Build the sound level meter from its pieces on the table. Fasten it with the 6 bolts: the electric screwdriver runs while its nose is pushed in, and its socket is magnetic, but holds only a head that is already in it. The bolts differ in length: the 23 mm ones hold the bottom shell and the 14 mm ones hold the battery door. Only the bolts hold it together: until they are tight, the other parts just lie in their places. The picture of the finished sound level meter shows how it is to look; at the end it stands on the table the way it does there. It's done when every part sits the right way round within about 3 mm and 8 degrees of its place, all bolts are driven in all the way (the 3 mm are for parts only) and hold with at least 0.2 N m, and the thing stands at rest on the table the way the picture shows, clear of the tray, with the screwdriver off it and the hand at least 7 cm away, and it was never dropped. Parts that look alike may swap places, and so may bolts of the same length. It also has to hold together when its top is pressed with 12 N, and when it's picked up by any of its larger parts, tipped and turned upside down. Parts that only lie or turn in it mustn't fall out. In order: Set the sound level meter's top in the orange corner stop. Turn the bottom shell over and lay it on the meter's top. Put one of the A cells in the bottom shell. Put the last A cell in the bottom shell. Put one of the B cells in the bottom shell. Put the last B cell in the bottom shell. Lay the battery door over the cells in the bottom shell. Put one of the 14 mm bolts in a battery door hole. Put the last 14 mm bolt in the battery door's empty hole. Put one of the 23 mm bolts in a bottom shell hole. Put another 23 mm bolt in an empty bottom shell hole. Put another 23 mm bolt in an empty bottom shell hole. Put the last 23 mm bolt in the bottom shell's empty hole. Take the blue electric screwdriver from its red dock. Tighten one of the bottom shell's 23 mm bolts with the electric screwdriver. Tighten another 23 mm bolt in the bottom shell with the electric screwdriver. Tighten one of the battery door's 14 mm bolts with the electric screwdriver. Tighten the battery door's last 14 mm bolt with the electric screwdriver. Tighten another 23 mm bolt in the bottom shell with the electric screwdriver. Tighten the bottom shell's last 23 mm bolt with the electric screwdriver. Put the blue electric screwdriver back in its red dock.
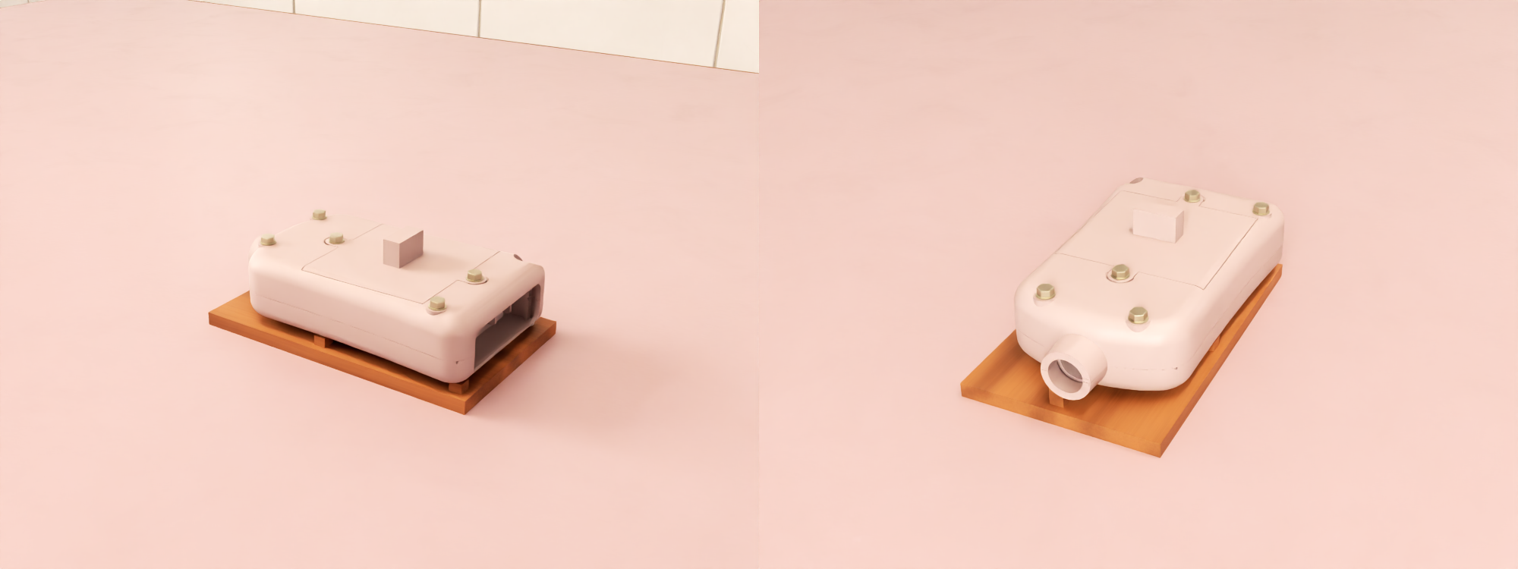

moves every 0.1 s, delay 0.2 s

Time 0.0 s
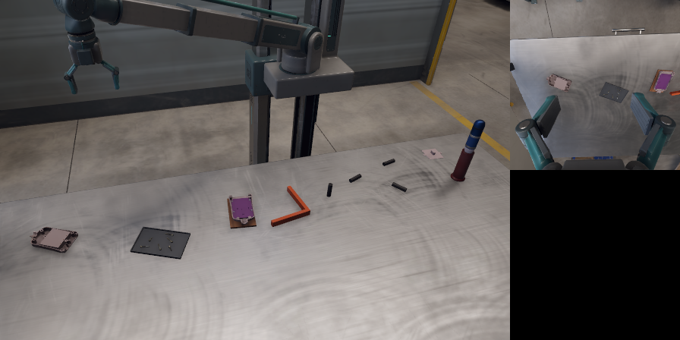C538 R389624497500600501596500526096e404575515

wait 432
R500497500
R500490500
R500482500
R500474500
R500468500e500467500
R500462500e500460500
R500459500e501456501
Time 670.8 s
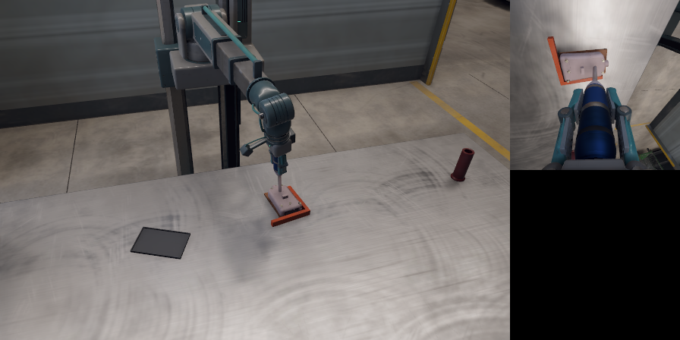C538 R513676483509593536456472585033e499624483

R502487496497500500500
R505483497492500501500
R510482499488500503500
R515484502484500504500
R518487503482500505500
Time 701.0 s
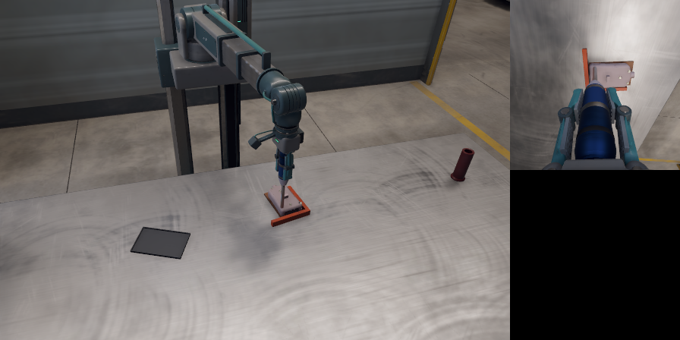C538 R517675477500600500458500591033e506618499

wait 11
R500508500
R500504500
R501499501500500501500
R509499503498500508500
R519500505496500515500
R527504507495500522500
R529506507494500524500
R529509507494500524500
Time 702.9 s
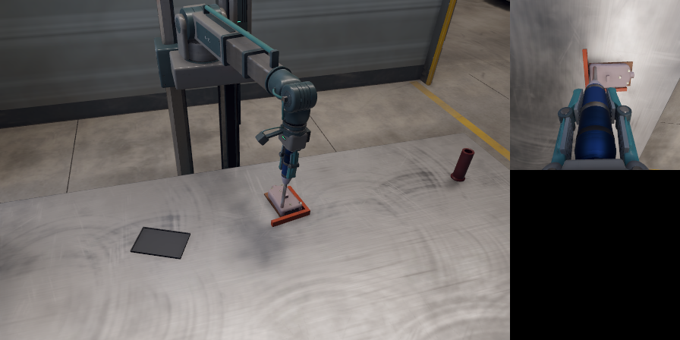C538 R522675479486599496458498591033e518618502

R527510508494500522500
R520507506496500516500
R512501504
R506493502500501500500
R503486502501500495500
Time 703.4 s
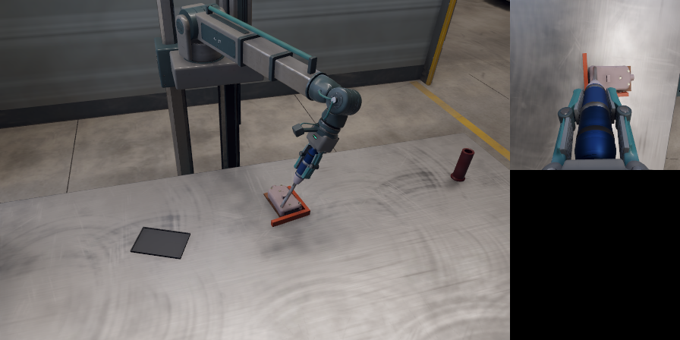C538 R532677481458590489459493591033e541624507

R501483501502500491500
R498484501504500486500
R497488500505500483500
R498490501505500482500
R500494502505500482500
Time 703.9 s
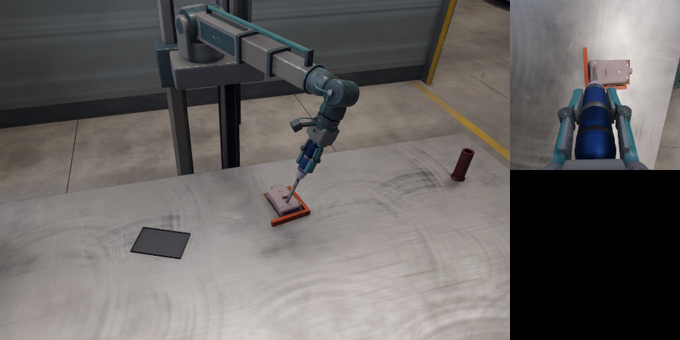C538 R533672482472596493459495591033e534617506

R502498502505500482500
R502500502504500485500
R502500502503500488500
R501500501501500492500
hold
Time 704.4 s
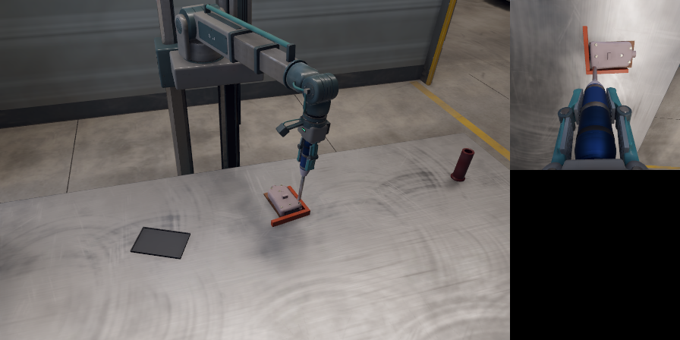C538 R533670483496600500458499591033e522614504

R500500500500500499500
hold
R500499500
hold
hold
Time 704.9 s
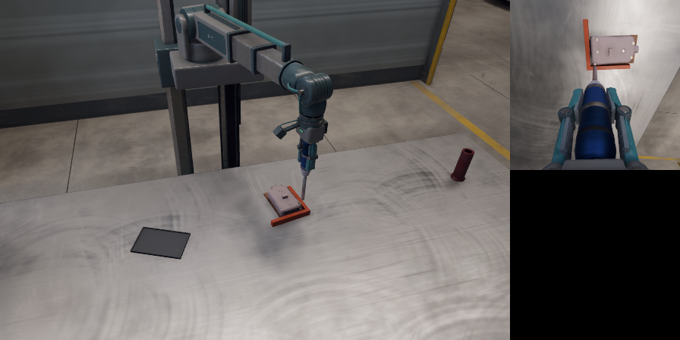C538 R533671483499600500458500591033e521614504

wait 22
R499501500
R496506499
R495508499
R496507499
hold
hold
hold
